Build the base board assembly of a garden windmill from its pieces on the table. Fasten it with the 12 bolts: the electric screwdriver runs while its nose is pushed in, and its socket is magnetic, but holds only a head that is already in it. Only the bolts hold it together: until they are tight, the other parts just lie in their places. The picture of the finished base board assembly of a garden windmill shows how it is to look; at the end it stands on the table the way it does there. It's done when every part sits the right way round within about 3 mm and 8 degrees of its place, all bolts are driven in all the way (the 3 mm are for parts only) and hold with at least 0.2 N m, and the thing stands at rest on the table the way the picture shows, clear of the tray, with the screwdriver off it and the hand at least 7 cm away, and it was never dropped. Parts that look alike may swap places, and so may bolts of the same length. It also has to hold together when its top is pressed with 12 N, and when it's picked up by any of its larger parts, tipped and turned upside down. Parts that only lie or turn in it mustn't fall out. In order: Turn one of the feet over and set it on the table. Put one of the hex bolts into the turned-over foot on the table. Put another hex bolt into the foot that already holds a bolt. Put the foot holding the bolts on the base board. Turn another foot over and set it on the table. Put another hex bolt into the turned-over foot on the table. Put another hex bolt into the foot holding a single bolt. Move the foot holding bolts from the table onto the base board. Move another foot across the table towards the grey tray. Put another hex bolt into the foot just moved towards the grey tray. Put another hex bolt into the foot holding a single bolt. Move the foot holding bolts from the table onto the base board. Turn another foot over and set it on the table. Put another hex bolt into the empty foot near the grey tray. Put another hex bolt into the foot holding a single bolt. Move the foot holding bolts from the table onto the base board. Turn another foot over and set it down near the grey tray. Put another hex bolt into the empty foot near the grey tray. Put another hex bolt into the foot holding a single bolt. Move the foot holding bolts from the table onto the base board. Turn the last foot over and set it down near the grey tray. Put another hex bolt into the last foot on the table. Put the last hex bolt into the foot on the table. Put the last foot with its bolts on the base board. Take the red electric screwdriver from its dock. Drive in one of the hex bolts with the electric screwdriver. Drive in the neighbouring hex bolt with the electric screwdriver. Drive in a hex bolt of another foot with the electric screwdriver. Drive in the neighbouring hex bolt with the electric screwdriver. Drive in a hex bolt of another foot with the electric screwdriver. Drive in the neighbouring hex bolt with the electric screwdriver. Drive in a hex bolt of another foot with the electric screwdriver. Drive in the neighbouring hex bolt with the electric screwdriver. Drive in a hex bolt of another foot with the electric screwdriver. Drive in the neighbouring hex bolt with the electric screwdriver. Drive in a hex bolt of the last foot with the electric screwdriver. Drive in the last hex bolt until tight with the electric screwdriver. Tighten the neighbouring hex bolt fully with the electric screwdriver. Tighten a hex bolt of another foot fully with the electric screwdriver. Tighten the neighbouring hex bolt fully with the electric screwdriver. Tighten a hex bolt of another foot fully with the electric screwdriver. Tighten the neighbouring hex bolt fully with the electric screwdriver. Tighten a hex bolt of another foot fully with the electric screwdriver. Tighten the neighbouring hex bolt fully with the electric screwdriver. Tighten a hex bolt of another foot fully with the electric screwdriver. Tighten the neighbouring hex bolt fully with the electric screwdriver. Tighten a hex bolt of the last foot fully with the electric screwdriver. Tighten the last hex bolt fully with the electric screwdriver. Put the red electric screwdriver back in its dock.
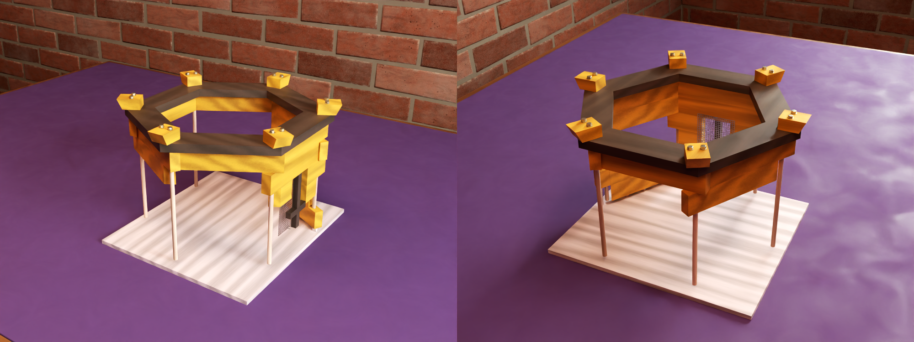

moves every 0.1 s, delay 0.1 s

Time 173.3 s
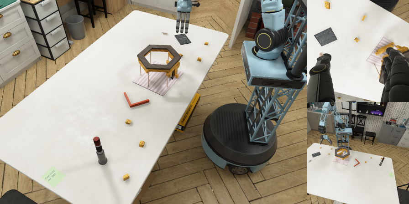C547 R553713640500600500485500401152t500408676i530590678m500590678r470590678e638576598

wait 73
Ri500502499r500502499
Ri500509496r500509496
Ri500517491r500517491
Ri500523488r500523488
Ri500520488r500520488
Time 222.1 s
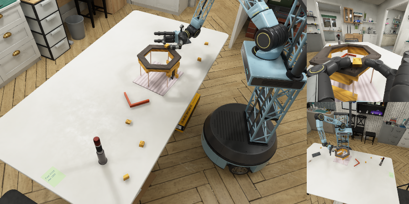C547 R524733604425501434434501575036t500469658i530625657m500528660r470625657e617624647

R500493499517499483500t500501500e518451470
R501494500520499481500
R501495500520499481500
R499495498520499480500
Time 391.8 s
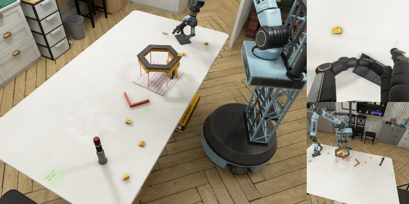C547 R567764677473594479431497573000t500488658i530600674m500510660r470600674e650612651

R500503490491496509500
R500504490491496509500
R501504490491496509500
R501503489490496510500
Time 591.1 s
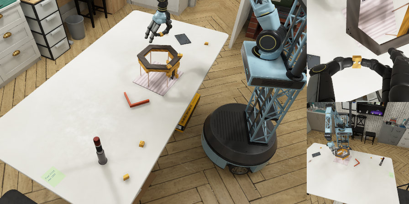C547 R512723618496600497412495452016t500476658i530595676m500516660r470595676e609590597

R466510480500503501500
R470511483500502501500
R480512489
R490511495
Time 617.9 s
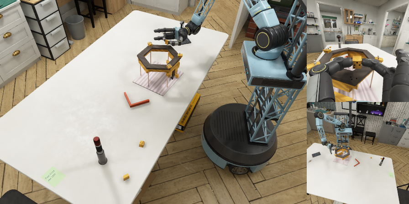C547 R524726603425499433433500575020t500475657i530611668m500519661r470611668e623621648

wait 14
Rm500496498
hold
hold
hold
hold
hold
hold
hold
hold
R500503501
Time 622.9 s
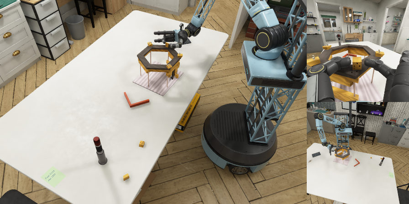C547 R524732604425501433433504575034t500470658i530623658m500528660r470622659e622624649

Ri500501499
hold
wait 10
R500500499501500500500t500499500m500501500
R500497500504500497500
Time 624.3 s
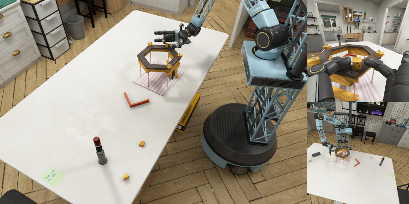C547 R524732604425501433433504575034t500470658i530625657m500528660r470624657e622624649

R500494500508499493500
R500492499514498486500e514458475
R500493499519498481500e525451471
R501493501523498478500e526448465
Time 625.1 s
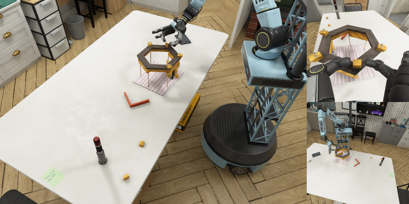C547 R525729604441557444432501573036t500469658i530625657m500528660r470624657e631595626

R498496499518499484500e492477457
R499496499516499486500e489482460
R499497498515499486500e487486461
R499498497514499487500
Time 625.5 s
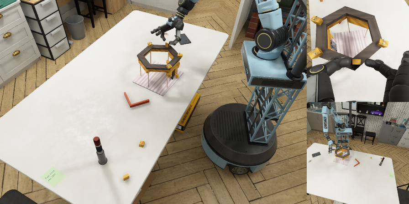C547 R524728604457582461431498572036t500469658i530625657m500528660r470624657e628585609

R499499497514499488500e485492464
R500499497514499488500e486494469
R500498499514500488500e485496471
R500499499514500487500e483498471
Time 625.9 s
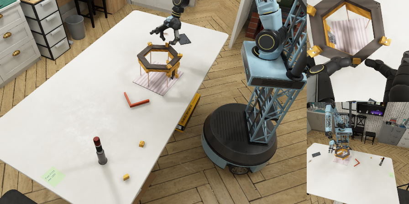C547 R524727604472593478430496571036t500469658i530625657m500528660r470624657e622581595

R500500498514500487500e481501473
R500499498514500487500
R501499499513500488500
R501500499509500491500
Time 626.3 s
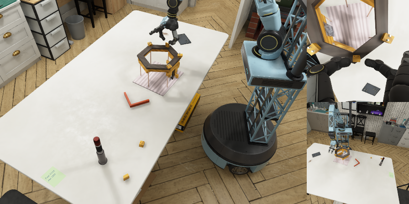C547 R524726604488599496430495571036t500469658i530625657m500528660r470624657e616581584

hold
hold
hold
hold
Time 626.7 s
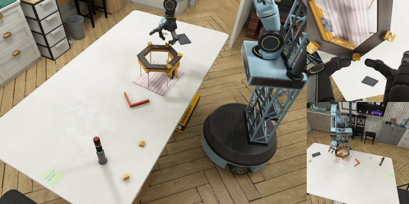C547 R524726604496600503429495571036t500469658i530625657m500528660r470624657e612581580

hold
hold
hold
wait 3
R500502499
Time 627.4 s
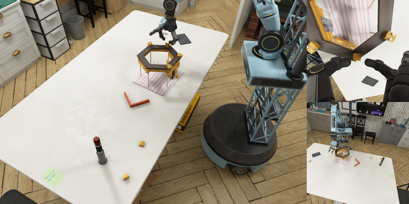C547 R525726604496600503429495570036t500469658i530625657m500528660r470624657e612581580

R500506499
R500510500
R501511500
R501509500
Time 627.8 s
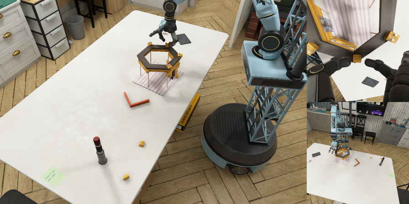C547 R525729604496600503429495570036t500469658i530625657m500528660r470624657e611582580

R500507500
R500506501
R500505501
R500504500
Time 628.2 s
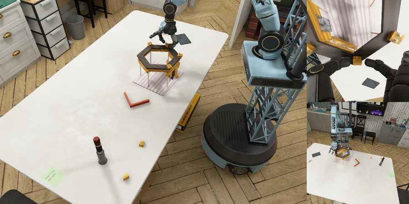C547 R525732604496600503429495570036t500469658i530625657m500528660r470624657e609583581

hold
R499501499
hold
R500500500
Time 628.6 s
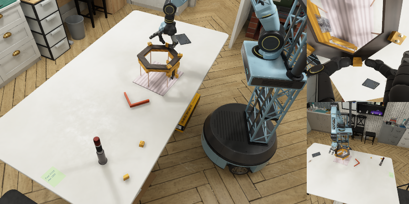C547 R525733603496600503429495570036t500469658i530625657m500528660r470624657e608584581

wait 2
Rt500502500m500499500
Rt500505500m500495500
Rt500505500
Rt500504500m500495500
Rt500503500m500495500
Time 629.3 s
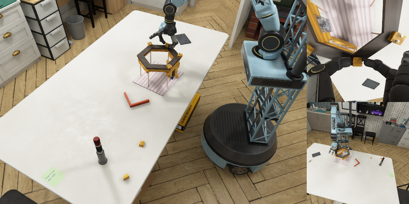C547 R525733603496600503429495570029t500473658i530625657m500525660r470624657e608584581

Rm500495500
Rt500503500m500495500
Rt500504500m500495500
Rt500504500m500501500
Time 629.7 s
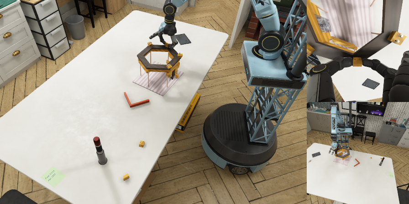C547 R525733603496600503429495570021t500475658i530625657m500520660r470624657e608584581

Rt500499500m500499500
Rt500501499i500497502m500496499r500497503
Ri500495504r500494505
Ri500493506r500493506
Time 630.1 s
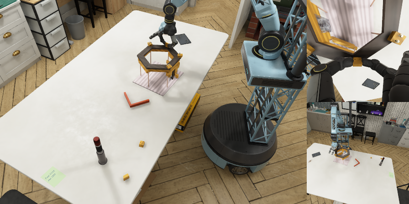C547 R525733603496600503429495570018t500477658i530624658m500518660r470624657e608584581

Rt500502499i500493506m500497499r500493506
Ri500492506r500493505
Ri500495503m500496498r500495503
Ri500497502r500498501
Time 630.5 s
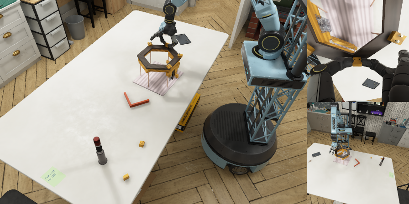C547 R525733603496600503429495570016t500477658i530616665m500517660r470616664e608584581

Ri500498502r500498502
R500495500500500501500r500498502
R500489500499500502500r500497502
R501484501494499505500i500501499r500500499
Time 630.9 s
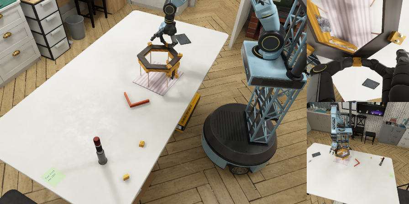C547 R524733603496600503429495570016t500477658i530612667m500516660r470613667e609584581

R502484502490499508500i500502498r500500499
R502485503488500511500r500499500
R502487501487500511500i500499500r500499501e524494520
R502489501487500511500i500497502m500497499
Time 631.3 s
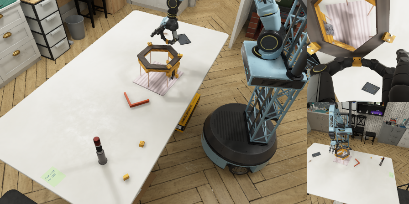C547 R525726604485599492429495570016t500477658i530613666m500516660r470611667e618580586

R502490502488500511500e520497520
R502491503488500511500e518498519
R501492501488500510500t500503499
R501493501488500510500
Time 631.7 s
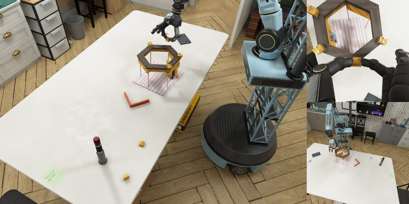C547 R525722604471593477430495571015t500477658i530610668m500516660r470610668e626579593

R501492501488500511500
R501492501487500512500
R501492501487500512500
R501492502486500512500
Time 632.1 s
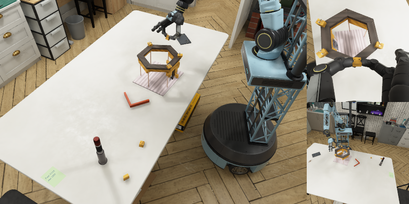C547 R525718604457582463430496572015t500478658i530610668m500516660r470610668e633580604

R501492502485501513500
R500495501484501514500
R500499500484500515500
R500505500485500515500
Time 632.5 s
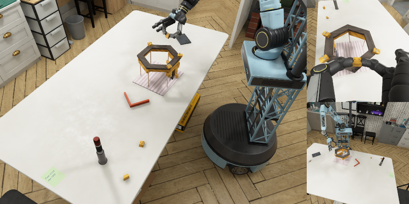C547 R525715604444565449432498573015t500478658i530610668m500516660r470610668e642586620

R500509500486501514500
R501512500486501513500
R501513500487500512500
R501513501487500512500m500496498
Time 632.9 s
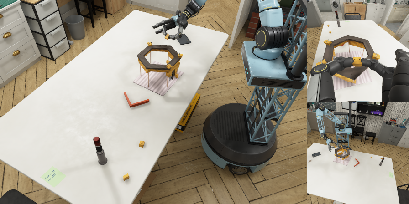C547 R525718604432539438432499574014t500478658i530610668m500516660r470610668e650607647

R500512500488501512500
R501514500488501512500e505552536
R501515500488501512500
R500517499488501511500m500497499
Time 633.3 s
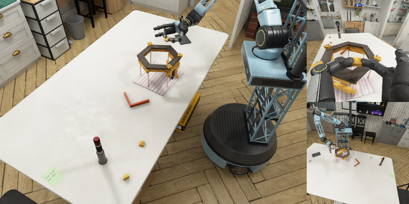C547 R525722604427519434433499574014t500478658i530610668m500516660r470610668e653624660

R501517501490501510500
R501511501494500506500
R500504500497500503500
hold
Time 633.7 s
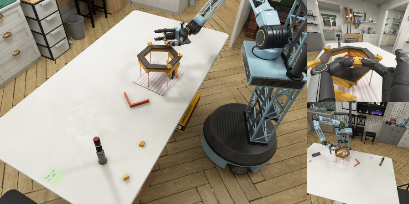C547 R525728604425500434434500575014t500478658i530610668m500516660r470610668e654644670

hold
hold
hold
hold
hold
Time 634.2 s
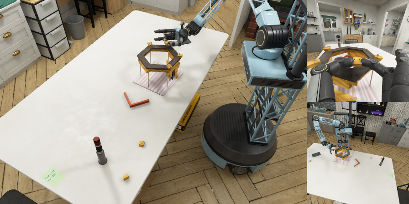C547 R525728604425499434434500575014t500478658i530610668m500516660r470610668e654645670

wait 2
R500503499
R500508499
R500511499
R500509500501500499500
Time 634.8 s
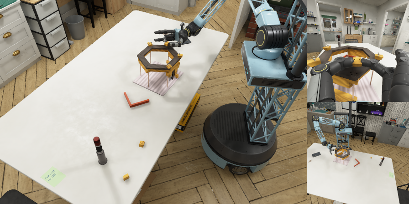C547 R525731604425499434434500575014t500478658i530610668m500516660r470610668e654647671

R500507500e495500499
R499505500
R499504500
R500503500
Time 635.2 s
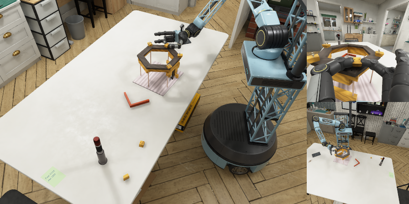C547 R524733604425500434434500575014t500478658i530610668m500516660r470610668e652648671

R501501499
hold
hold
hold
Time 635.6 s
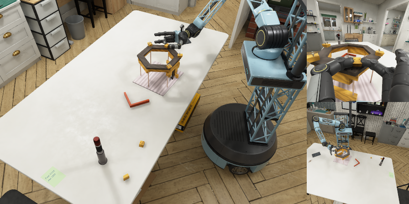C547 R525733604425500434434500575014t500478658i530610668m500516660r470610668e652648671

Rt500502499
Rm500498499
Rt500501500i500501499m500499500r500501499
Rt500499500i500503498m500502500r500503498
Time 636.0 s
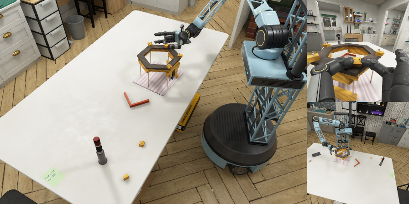C547 R525733604425500434434500575014t500478658i530610668m500516660r470610668e652648671

Rt500498500m500502500
Rt500498500i500502499m500502500r500502499
Rt500497500i500502499m500503500r500502499
Rt500495500i500506496m500505499r500505496
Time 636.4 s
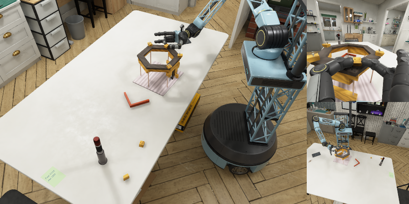C547 R525733604425501434434500575019t500477658i530613666m500519661r470613666e652648671

Rt500492500i500508494m500508499r500508494
Rt500494500i500508493r500508493
Rt500497500r500506495
Ri500504496r500504497
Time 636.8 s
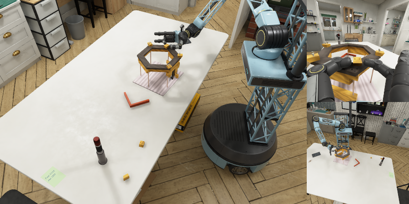C547 R525733604425500434434500575033t500470658i530620661m500526660r470621660e652648671

hold
Ri500505496
hold
Ri500505496
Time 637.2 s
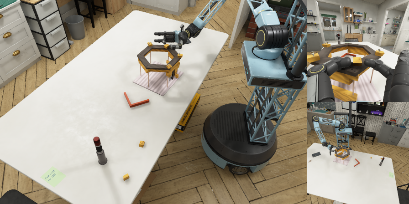C547 R525733604425500434434500575034t500470657i530621660m500527660r470624657e652648671

Rr500500499
hold
Rr500501499
hold
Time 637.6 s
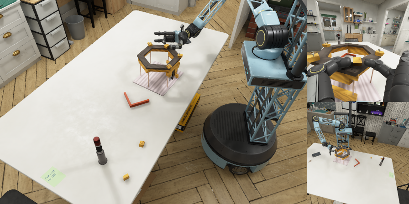C547 R525733604425500434434500575034t500470658i530623658m500527660r470624657e652648671

Ri500502498
hold
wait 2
Ri500503497
hold
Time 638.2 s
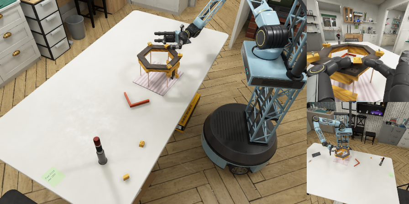C547 R525733604425500434434500575034t500470658i530623659m500527660r470625657e652648671

Rt500499500m500501500
R500498500502500498500
R500495500505500495500
R500494499510499490500m500501500e501462485
R499494499515499486500e504455481
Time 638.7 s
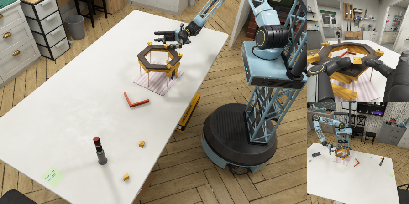C547 R525732604425507434434500575035t500469658i530622659m500528660r470625657e652644669

R499495499517499483500e503450476
R499496499517499483500e496447470
R499496499517499483500e489445463
R499495498518499483500e482444456
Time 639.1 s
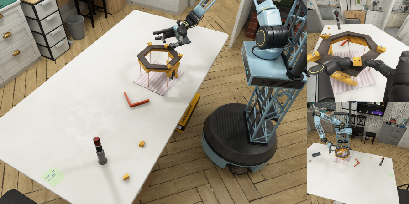C547 R525732604432539438432499574036t500469657i530622659m500529660r470625657e652625660

R499495498518499483500e477444449
R498496498518499484500e471446442
R498497498517500485500e469452440
R498497498515500486500e470460441
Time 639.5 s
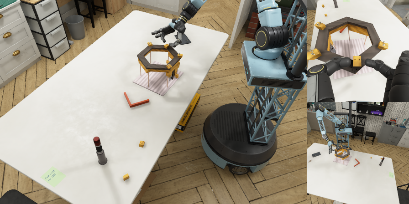C547 R524731603445567450431497572036t500469657i530622659m500529660r470625657e644603641

R499498498514500487500e472468445
R499498499513499487500e475474449
R499498499512499488500e477479453
R499498499512500489500e479484457
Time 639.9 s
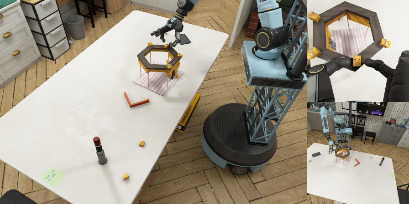C547 R524730603459584464430497572036t500469657i530622659m500529660r470625657e633589620

R499498498512500489500e481487461
R500499498512500489500e482490465
R499500499511499489500
R499500499511499489500e482496471
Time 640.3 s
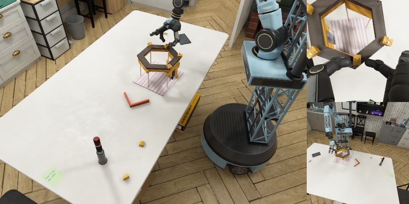C547 R524730603472593478430496571036t500469657i530622659m500529660r470625657e625584605

R499499498512500489500e483498474
R499499499513500489500
R499500499512500489500
R499500498512500489500
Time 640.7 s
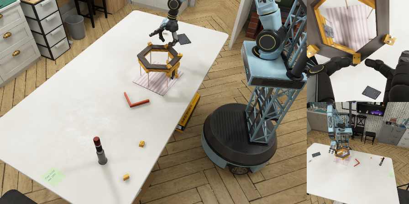C547 R524729603486599493429495570036t500469657i530622659m500529660r470625657e618583594

R500500499510500491500
hold
hold
hold
